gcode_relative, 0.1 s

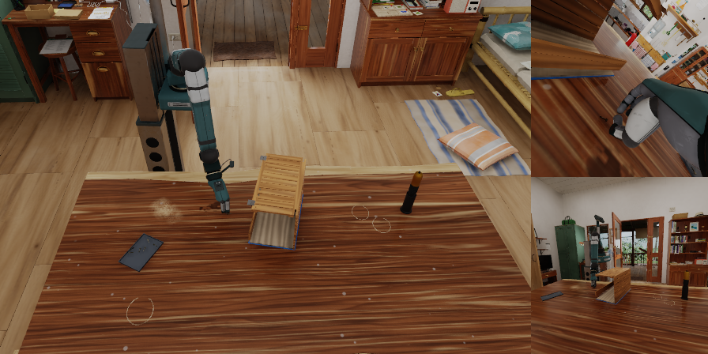R 296 -542 29, 8 -11 -99, 33 -93 13, 0, tips 17 36 106, 18 58 108, 7 44 74. Base. Camera 491 -1656 1282, -2 72 -69, 100 4 1

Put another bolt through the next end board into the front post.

G91 G1 X2.5 Y1.1 Z-2.6 A0.0 B0.0 C0.2 S0.1
